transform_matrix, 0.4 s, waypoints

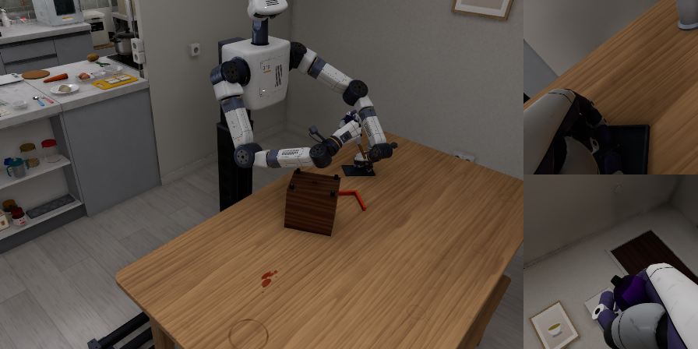R 558 1 414, -39 90 20, 81 23 54, 0, tips 34 65 102, 20 38 68, 5 36 68, -9 32 64, -21 30 62. L 480 321 0, -8 20 -98, 96 -23 -13, 4, tips 18 -33 106, 18 -61 108, 6 -44 74, -10 -40 66, -21 -39 59. Base. Camera 1313 -1340 1065, -57 62 -53, 73 69 2
right matrix: -0.442 0.808 -0.389 0.558 -0.368 0.231 0.900 0.001 0.818 0.541 0.196 0.414; gripper: 0.000; thumb: 0.034 0.065 0.102; index: 0.020 0.038 0.068; middle: 0.005 0.036 0.068; ring: -0.009 0.032 0.064; little: -0.021 0.030 0.062
left matrix: 0.252 0.964 -0.078 0.480 0.951 -0.232 0.203 0.321 0.178 -0.125 -0.976 0.000; gripper: 0.004; thumb: 0.018 -0.033 0.106; index: 0.018 -0.061 0.108; middle: 0.006 -0.044 0.074; ring: -0.010 -0.040 0.066; little: -0.021 -0.039 0.059
base: 0.000 0.000 0.000

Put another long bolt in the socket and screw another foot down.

right matrix: -0.445 0.806 -0.389 0.558 -0.365 0.234 0.901 0.001 0.818 0.544 0.190 0.414; thumb: 0.033 0.070 0.099; index: 0.022 0.047 0.057; middle: 0.005 0.046 0.058; ring: -0.011 0.044 0.051; little: -0.022 0.039 0.047
left matrix: 0.252 0.965 -0.077 0.480 0.951 -0.233 0.203 0.320 0.178 -0.125 -0.976 -0.003; gripper: 0.005; thumb: 0.017 -0.033 0.106; middle: 0.006 -0.043 0.074; ring: -0.010 -0.040 0.065; little: -0.021 -0.040 0.059
